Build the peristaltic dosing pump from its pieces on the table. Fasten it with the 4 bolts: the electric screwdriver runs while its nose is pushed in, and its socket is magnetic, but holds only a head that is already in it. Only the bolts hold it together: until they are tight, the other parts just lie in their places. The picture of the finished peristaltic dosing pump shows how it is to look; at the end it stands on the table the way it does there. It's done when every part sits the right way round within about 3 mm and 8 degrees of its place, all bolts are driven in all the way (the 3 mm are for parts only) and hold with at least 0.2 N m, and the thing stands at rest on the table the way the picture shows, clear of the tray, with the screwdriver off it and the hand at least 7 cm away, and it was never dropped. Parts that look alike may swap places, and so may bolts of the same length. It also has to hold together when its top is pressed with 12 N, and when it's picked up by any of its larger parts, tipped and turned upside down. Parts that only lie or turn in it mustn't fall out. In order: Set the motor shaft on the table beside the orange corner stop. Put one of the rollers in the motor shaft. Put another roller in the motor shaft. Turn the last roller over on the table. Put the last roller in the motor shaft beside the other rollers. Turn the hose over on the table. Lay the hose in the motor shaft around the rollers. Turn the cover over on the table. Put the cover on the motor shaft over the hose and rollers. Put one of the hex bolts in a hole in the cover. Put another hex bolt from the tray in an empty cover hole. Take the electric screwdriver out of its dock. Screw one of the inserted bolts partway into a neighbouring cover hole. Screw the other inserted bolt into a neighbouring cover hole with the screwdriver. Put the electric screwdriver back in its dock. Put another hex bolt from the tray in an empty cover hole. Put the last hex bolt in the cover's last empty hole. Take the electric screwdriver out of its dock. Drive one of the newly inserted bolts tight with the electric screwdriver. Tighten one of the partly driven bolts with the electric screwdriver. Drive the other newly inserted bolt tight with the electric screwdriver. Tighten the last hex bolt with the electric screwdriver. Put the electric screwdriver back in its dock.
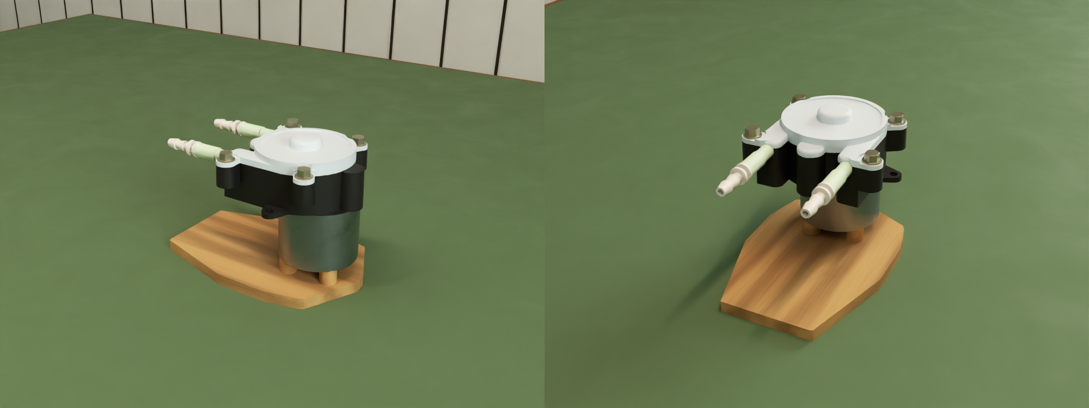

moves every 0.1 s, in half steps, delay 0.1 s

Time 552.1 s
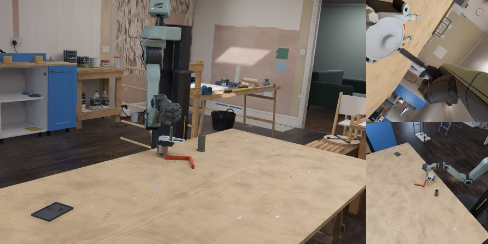C513 R485598705468507405595501468000t544575624i526547580m507546579r487543572e461634839

R502510501i501509490
hold
hold
R500512500
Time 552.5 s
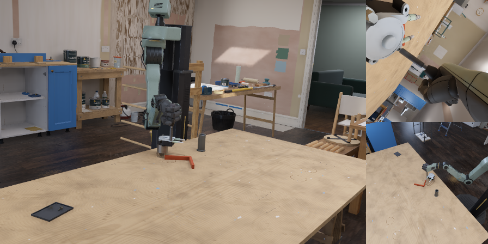C513 R485598705468507405595501468000t544575624i526547580m507546579r487543572e461634839

R499512502m501509493
Ri502509490
R500506500r500508493
R502498501
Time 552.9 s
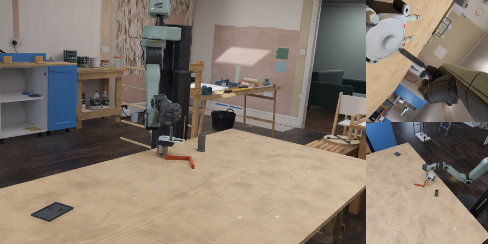C513 R485598705468507405595501468000t544575624i527547580m507546579r487543572e461634840

R501496503
hold
hold
Rm500509494
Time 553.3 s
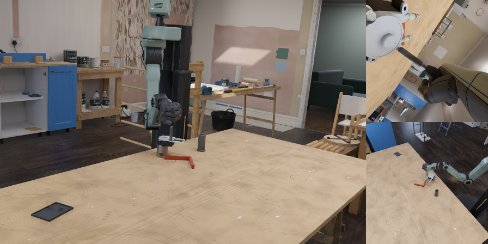C513 R485597705468506405595502468000t544575624i527547579m508546579r487543572e461634839

hold
Ri501509490
Rm499509493
hold
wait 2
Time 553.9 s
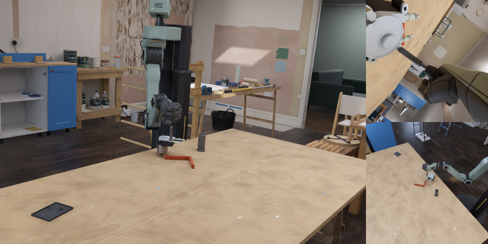C513 R485597705468506405595502468000t544575624i527547579m507546579r487543572e461634840

Ri500509490
hold
hold
hold
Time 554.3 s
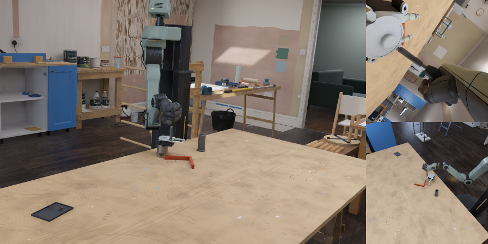C513 R485597705468506405595502468000t544575624i526547580m507546579r487543572e461634840

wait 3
Ri501508490
hold
Rr499508493
Rm501509494
hold
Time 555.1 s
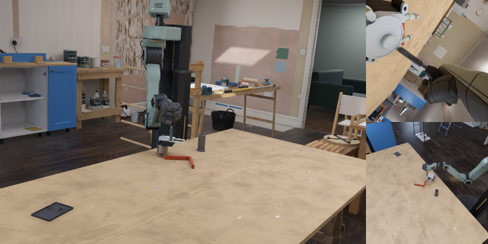C513 R485597705468506405595502468000t544575624i526547580m507546579r487543572e461634840

hold
hold
Ri501508489
hold
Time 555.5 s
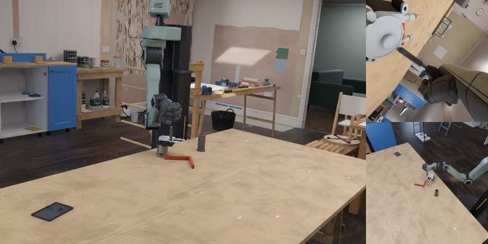C513 R485597705468506405595502468000t544575624i527547580m507546579r487543572e461634840

hold
Rm500509493
hold
hold
Rm499509494
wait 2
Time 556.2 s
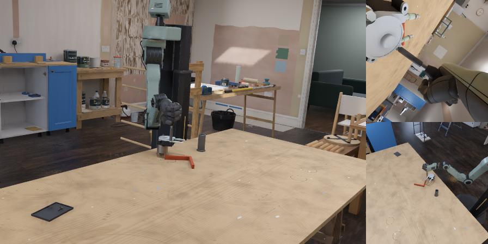C513 R485597705468506405595502468000t544575624i527547579m507546579r487543572e461634840

R500502500
R500492500r499508492
R502480501
R502470501
R502470501i502509490
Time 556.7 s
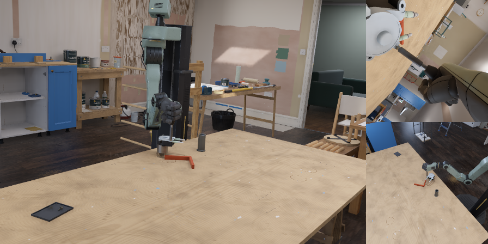C513 R485595705468505405595502468000t544575624i527547579m507546579r487543572e461633839

R500482500m500509493
hold
hold
Ri501509490
hold
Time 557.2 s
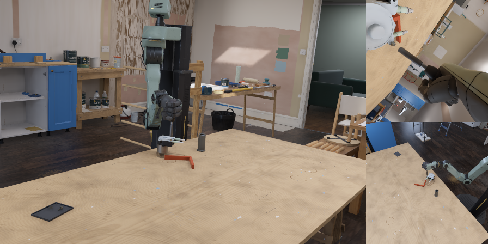C513 R485592705468505405595502468000t544575624i527547579m507546579r487543572e461633837

hold
Rm501509494r500508493
hold
hold
Rm500509494
hold
hold
hold
Ri500509490
hold
Rm499509494
hold
Ri501509490
hold
Rr499508493
hold
hold
Rm500509493
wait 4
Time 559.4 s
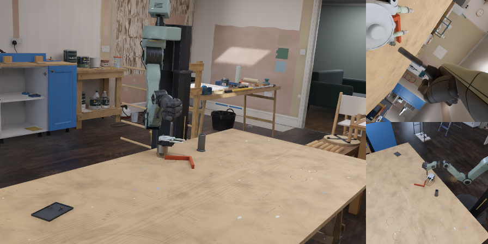C513 R485592705468505405595502468000t544575624i527547579m507546579r487543572e461633837

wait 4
Rm501509494
hold
Ri502509490
hold
R498498506502504501500
R491500518505512504500m500509493
R484502530507520509500
R481500540508526512500i501509490
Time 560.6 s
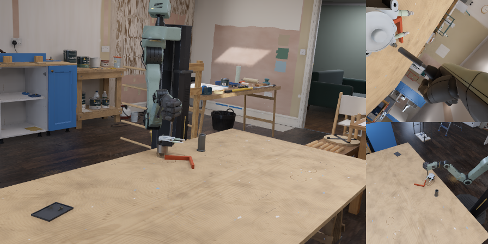C513 R484593708463506407593506463000t544575624i527547579m508546579r487543572e462633838

R480500544508530512500
R478502541510532512500m499509493
R477502540510532512500
R477502540508532512500
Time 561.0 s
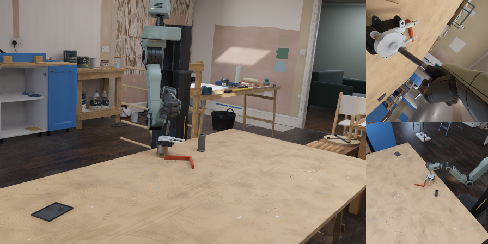C513 R478593717443507418582517445000t544575624i527547579m507546579r487543572e465634841

R478502537509530510500
R483502530508524507500
R489502519504516506500i500509490m500509494
R495502509503508503500
